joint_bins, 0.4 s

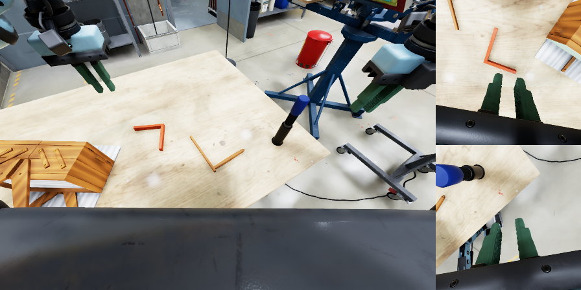R joints 152 64 -109 111 -72 95 46, 448 -340 283, 0 0 -100, -1 -100 0, 22. L joints 126 51 -80 97 -83 106 -117, 519 300 281, 0 0 -100, -27 96 0, 19. Torso joints 393. Base. Head 0 58. Camera 188 0 522, 53 0 -85, 1 -100 0

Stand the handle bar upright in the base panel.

125 122 129 132 129 123 140 71 128 128 128 128 128 128 128 44 128 128 128 128 128 128
